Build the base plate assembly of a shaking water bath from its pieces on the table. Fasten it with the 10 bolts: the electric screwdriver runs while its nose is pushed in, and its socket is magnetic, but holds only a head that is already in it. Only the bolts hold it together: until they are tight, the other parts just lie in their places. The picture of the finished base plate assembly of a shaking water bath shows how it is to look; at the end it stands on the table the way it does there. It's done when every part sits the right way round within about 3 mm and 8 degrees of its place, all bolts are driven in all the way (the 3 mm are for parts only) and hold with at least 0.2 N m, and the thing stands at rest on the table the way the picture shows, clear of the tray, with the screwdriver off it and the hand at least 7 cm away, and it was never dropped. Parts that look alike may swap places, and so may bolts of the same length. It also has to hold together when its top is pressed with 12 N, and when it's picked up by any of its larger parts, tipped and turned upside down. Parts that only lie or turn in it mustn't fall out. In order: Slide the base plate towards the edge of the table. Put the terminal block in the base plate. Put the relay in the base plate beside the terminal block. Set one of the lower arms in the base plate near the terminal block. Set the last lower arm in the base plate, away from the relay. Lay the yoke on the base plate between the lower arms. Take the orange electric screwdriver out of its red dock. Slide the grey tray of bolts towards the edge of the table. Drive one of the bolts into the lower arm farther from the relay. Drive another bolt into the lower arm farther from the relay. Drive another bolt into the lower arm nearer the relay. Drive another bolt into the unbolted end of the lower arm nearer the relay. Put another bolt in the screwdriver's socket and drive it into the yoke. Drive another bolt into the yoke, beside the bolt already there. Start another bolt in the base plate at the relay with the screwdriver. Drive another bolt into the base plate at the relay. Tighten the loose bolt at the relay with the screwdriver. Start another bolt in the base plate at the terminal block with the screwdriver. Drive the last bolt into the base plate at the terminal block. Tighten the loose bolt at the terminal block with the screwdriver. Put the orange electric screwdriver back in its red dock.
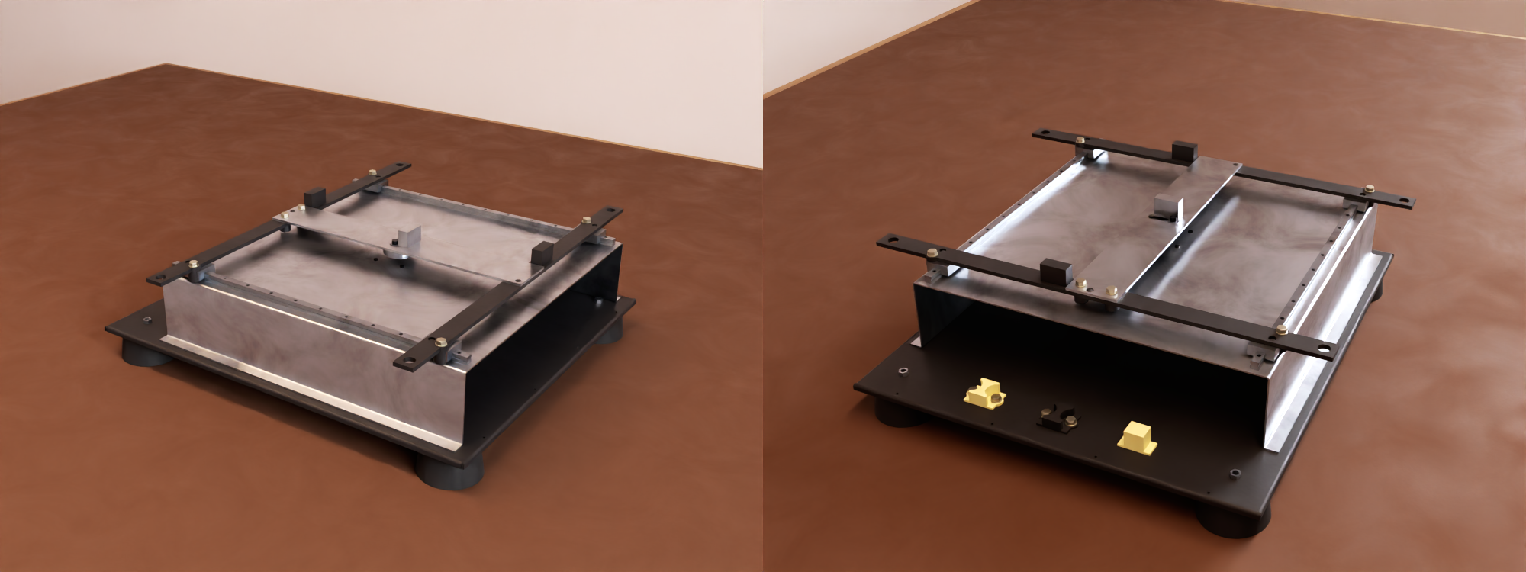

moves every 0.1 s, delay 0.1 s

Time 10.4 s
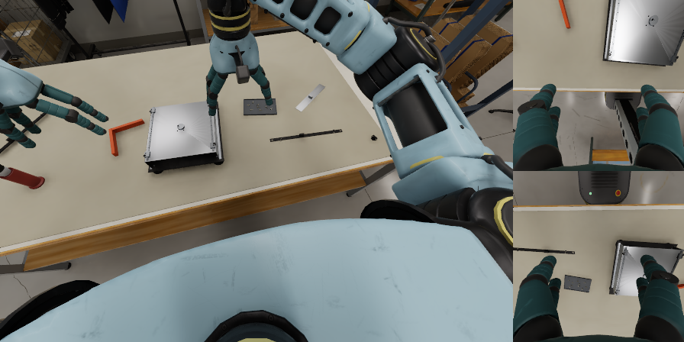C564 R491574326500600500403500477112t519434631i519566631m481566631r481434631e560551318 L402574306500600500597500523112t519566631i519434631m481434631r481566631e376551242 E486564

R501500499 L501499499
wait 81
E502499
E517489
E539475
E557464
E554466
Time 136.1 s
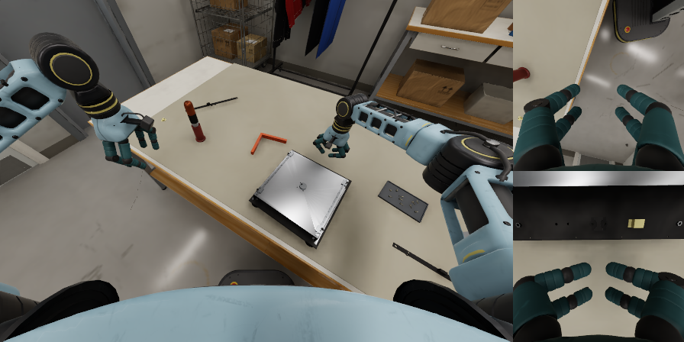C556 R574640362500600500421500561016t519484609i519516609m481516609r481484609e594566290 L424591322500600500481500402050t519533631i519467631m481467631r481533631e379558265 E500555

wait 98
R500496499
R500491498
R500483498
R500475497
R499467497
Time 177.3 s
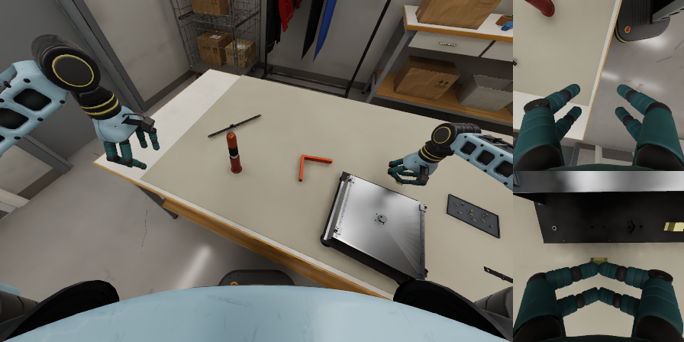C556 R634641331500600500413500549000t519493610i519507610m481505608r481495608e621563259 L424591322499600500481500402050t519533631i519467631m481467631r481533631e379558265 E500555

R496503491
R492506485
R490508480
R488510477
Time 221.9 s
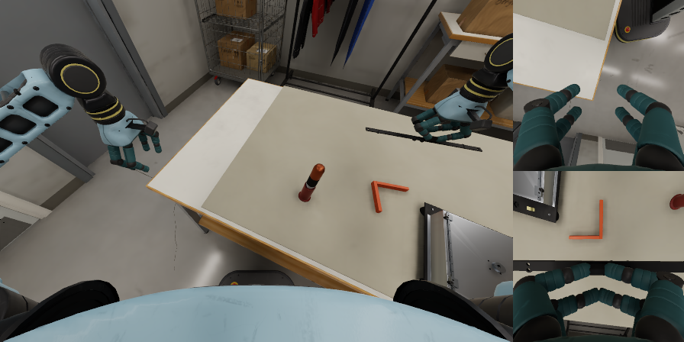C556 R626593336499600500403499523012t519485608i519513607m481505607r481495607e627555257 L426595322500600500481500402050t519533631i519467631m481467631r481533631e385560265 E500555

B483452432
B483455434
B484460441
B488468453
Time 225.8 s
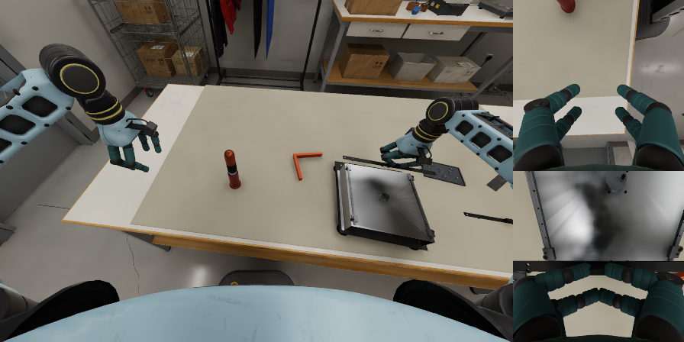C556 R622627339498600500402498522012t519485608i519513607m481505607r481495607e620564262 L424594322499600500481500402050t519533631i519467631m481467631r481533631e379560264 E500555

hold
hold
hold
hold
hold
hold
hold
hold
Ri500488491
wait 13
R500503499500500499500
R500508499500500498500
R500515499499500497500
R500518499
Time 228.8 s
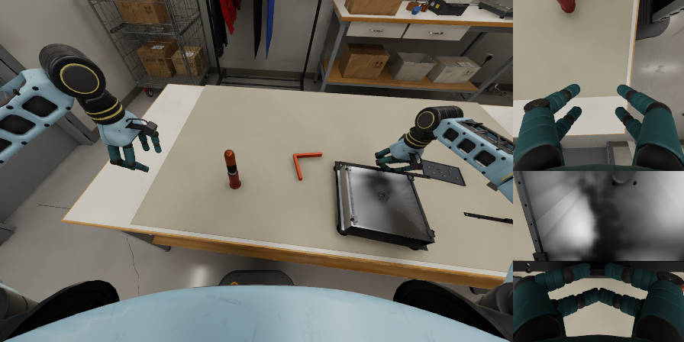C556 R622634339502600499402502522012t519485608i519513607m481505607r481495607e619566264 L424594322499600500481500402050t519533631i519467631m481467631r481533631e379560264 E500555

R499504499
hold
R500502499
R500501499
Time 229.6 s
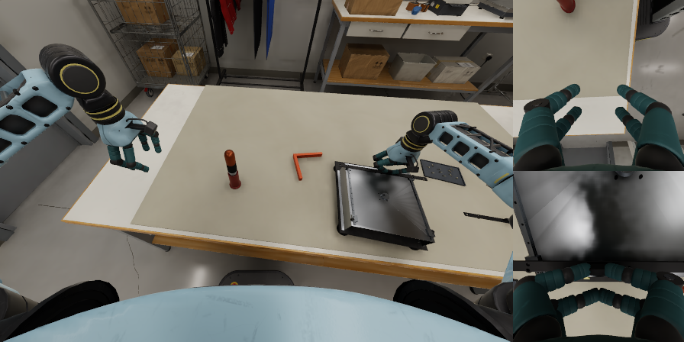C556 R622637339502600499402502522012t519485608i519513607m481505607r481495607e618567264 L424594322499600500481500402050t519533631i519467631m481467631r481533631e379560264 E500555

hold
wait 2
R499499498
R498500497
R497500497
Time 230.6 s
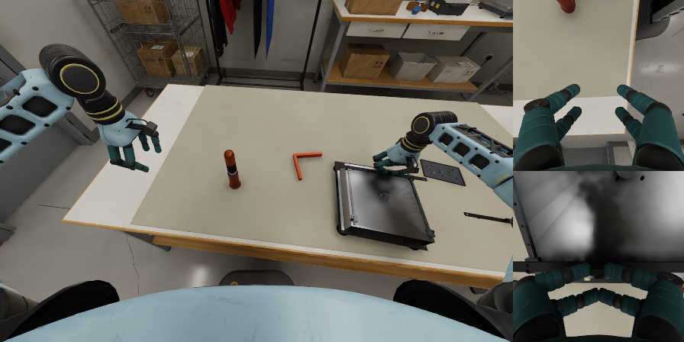C556 R622637338502600499402502522012t519485608i519513607m481505607r481495607e618567263 L424594322499600500481500402050t519533631i519467631m481467631r481533631e379560264 E500555

R499500503
R499499503
hold
R499500501
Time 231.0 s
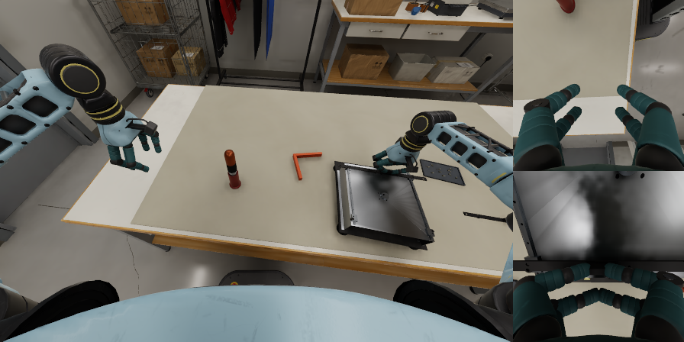C556 R622637339502600499402502522012t519485608i519513607m481505607r481495607e618568265 L424594323499600500481500402050t519533631i519467631m481467631r481533631e379560265 E500555

R498501499
R497501498
hold
R498501500t500505497i500492494m500492494r500508494
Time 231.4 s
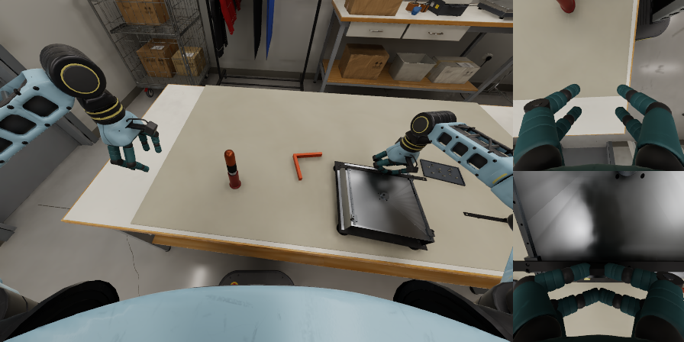C556 R622638339502600499402502522011t519485608i519513607m481505607r481495607e618568265 L424594323499600500481500402050t519533631i519467631m481467631r481533631e379560265 E500555

Rt500502499i500498498m500498498r500502498
Rt500499500i500501500m500501500r500499500
Rt500497500i500504500m500503500r500497500
Rt500495500i500506500m500506500r500494500
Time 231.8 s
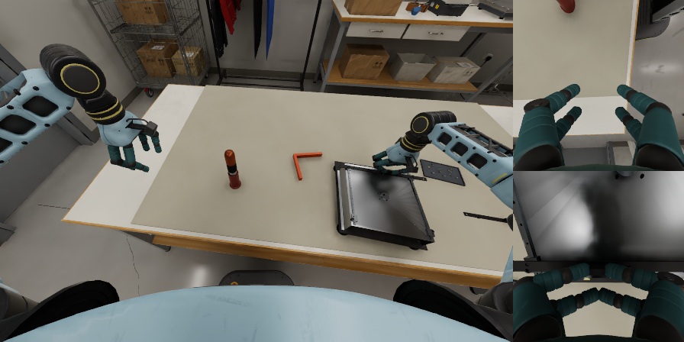C556 R622638339502600499402502522014t519484608i519514607m481507608r481494608e618568265 L424594323499600500481500402050t519533631i519467631m481467631r481533631e379560265 E500555

Rt500490502i500511502m500515501r500485501
Rt500490503i500512503r500486501
Rt500490503i500512503
Ri500511503m500505500r500494500
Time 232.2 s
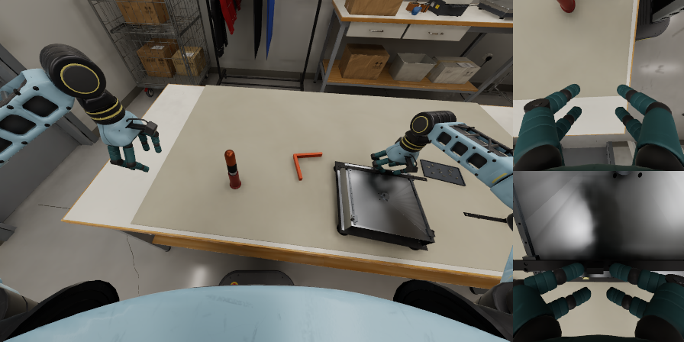C556 R622637339502600499402502522030t519475609i519521607m481521609r481480609e618568265 L424594323500600500481500402050t519533631i519467631m481467631r481533631e379560265 E500555

Rt500494502i500511504
Rt500494502i500510504
Ri500511505
Rt500501500i500501502m500498499r500503499
R499501499t500505498i500495500m500494497r500507497
R499497500t500508495i500490496m500489494r500511493e501496501
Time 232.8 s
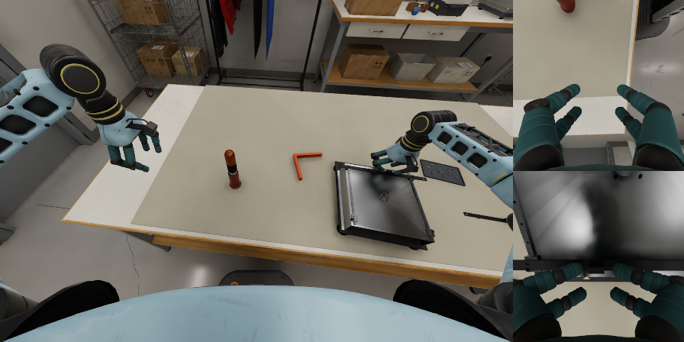C556 R622637339502600499402502522032t519475610i519523607m481522608r481478609e618568265 L424594323500600500481500402050t519533631i519467631m481467631r481533631e379560265 E500555

R501490505501500500500t500509495i500489495m500489494r500511494
R503481511t500498502i500504503m500505503r500494503
R504475519501500501500t500496502m500509505r500491505
R504474525
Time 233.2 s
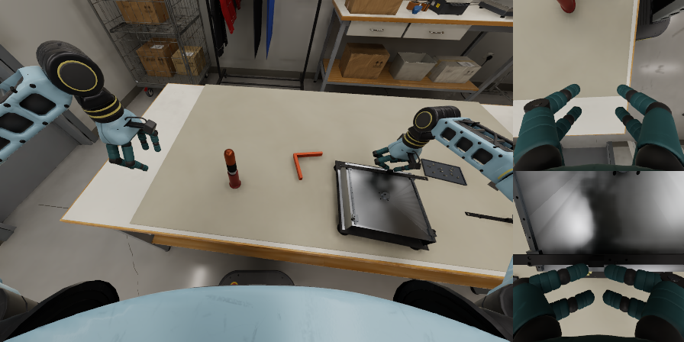C556 R623632341502600500402502522020t519480608i519517606m481516606r481484606e617565267 L424593322500600500481500402050t519533631i519467631m481467631r481533631e379560265 E500555

R504478524500500501500
R503483518500500501500
R502490509
hold
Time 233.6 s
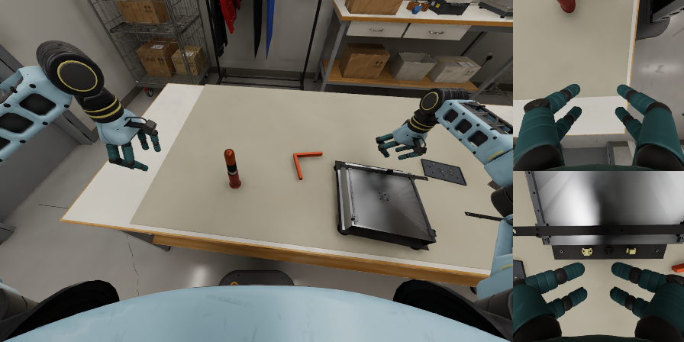C556 R624625349500600499402500522030t519477609i519523609m481522609r481477609e613564274 L424593322499600500481500402050t519533631i519467631m481467631r481533631e379560264 E500555

hold
hold
hold
hold
hold
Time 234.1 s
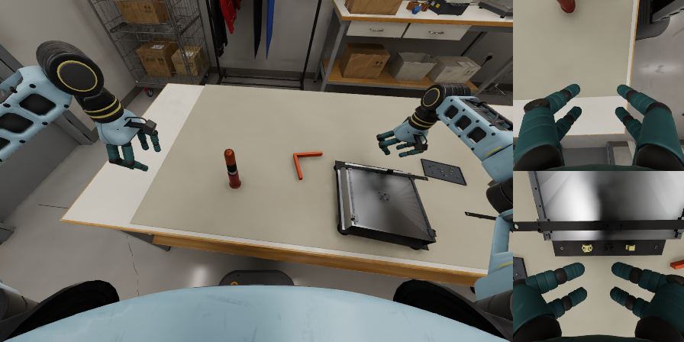C556 R624625350500600500402500522030t519477609i519523609m481523609r481477609e613564274 L424593322499600500481500402050t519533631i519467631m481467631r481533631e379560265 E500555

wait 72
R499498499
R499495499
R500492495
R502490488
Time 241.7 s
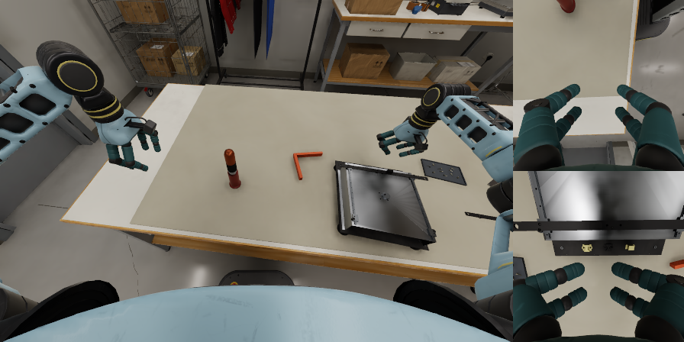C556 R624624350500600500402500522030t519477609i519523609m481523609r481477609e613564274 L424593322499600500481500402050t519533631i519467631m481467631r481533631e379560265 E500555

R504490479500499500500
R508491468
R510492459
R512495452500499501500
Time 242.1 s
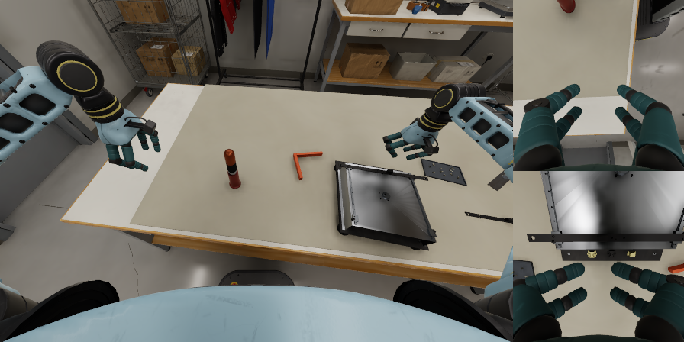C556 R626621342501600500402500521030t519477609i519523609m481523609r481477609e617562268 L424593322500600500481500402050t519533631i519467631m481467631r481533631e379560264 E500555

R512497448
R512497446
R512497449500499500500
R511498454
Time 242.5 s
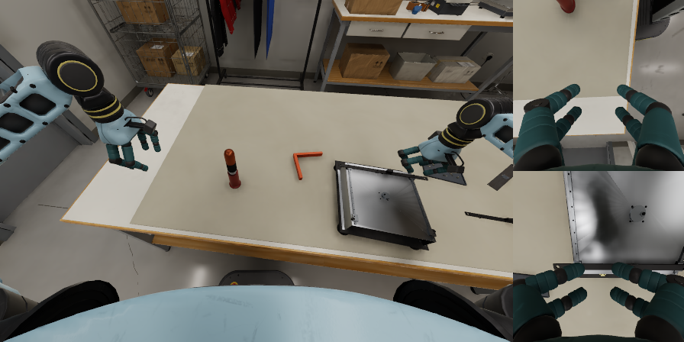C556 R630620325500600501402500520030t519477609i519523609m481523609r481477609e625559251 L424593322500600500481500402050t519533631i519467631m481467631r481533631e379560265 E500555

R510499464
R507499474
R505499484
R502499491
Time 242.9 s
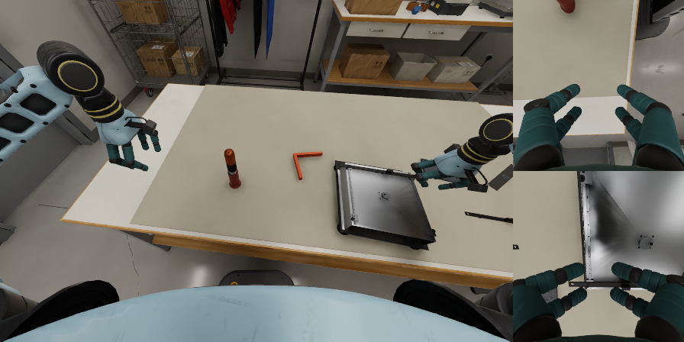C556 R633620313501600501402500519030t519477609i519523609m481523609r481477609e627554237 L424593323499600500481500402050t519533631i519467631m481467631r481533631e379560265 E500555

hold
hold
hold
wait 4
B500497500
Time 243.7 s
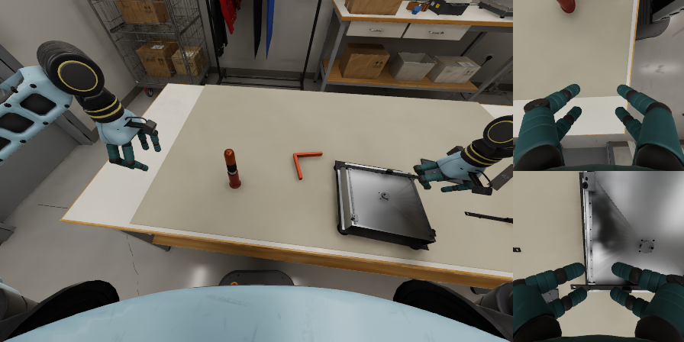C556 R634619312500600500402500519030t519477609i519523609m481523609r481477609e627554236 L424593323499600500481500402050t519533631i519467631m481467631r481533631e379560265 E500555

B499489500
B497480501
B496471501
B495463501
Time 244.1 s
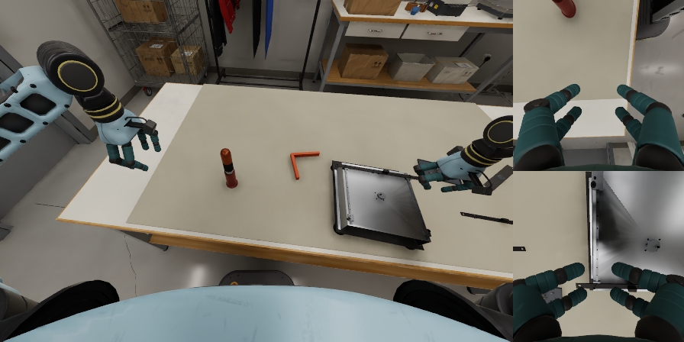C556 R634619312501600500402501519030t519477609i519523609m481523609r481477609e627554236 L425594322500600500481500402050t519533631i519467631m481467631r481533631e379560265 E500555

B494455502
B493449502
B493443502
B492439502
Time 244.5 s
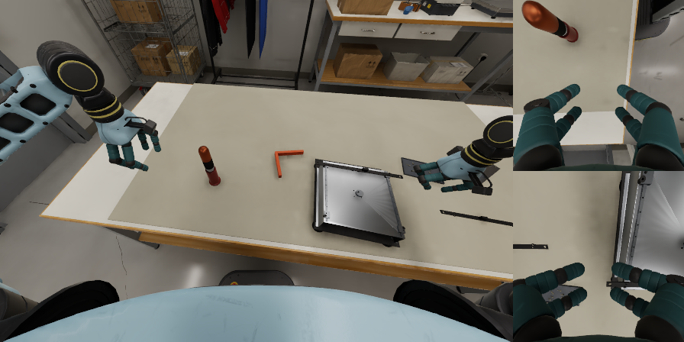C556 R634619312501600500402500519030t519477609i519523609m481523609r481477609e625554236 L425593323500600500481500402050t519533631i519467631m481467631r481533631e377560265 E500555

B492435502
B492433502
B492433503
B491434503
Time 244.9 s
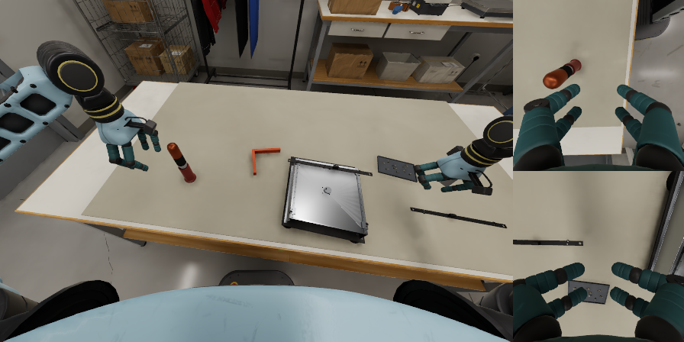C556 R633620312500600501402500519030t519477609i519523609m481523609r481477609e627554236 L424593323499600500481500402050t519533631i519467631m481467631r481533631e379560265 E500555

B491436502
B492439502
B493444502
B494449502
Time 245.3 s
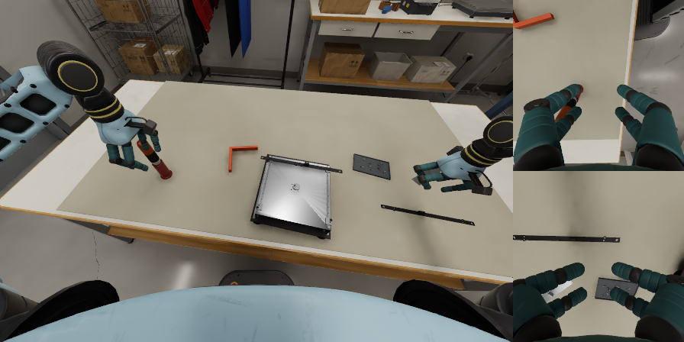C556 R633620312500600501402500519030t519477609i519523609m481523609r481477609e624554237 L424593323499600500481500402050t519533631i519467631m481467631r481533631e376560266 E500555

B494456501
B495464501
B496472501
B498481501
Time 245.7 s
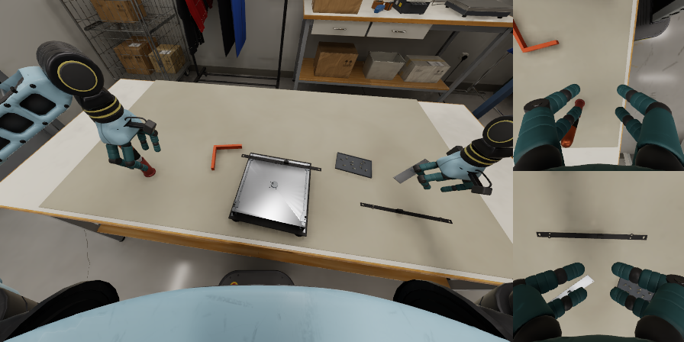C556 R633620312500600501402500519030t519477609i519523609m481523609r481477609e626554236 L424593323499600500481500402050t519533631i519467631m481467631r481533631e378560265 E500555

B499490500
hold
hold
hold
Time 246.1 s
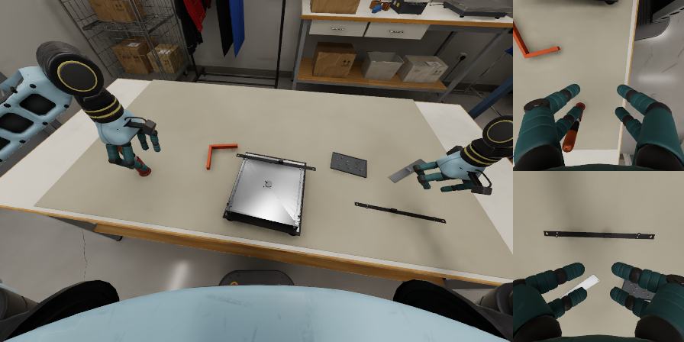C556 R633619312500600500402500519030t519477609i519523609m481523609r481477609e627554236 L424593323499600500481500402050t519533631i519467631m481467631r481533631e379560265 E500555

hold
hold
hold
hold
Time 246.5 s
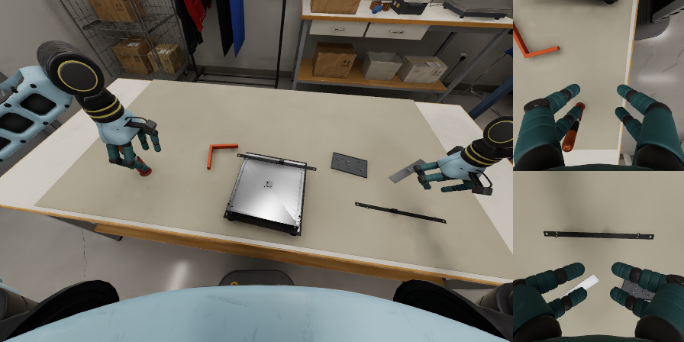C556 R634620312500600500402500519030t519477609i519523609m481523609r481477609e627554236 L424593323499600500481500402050t519533631i519467631m481467631r481533631e379560265 E500555

hold
hold
hold
hold
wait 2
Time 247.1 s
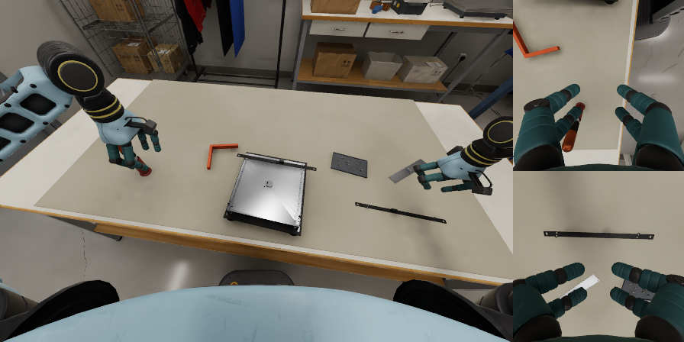C556 R634619312500600500402500519030t519477609i519523609m481523609r481477609e627554236 L424593323499600500481500402050t519533631i519467631m481467631r481533631e379560265 E500555

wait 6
R500502499
R500506498
R500513497
R500519495
R500524495500501500500
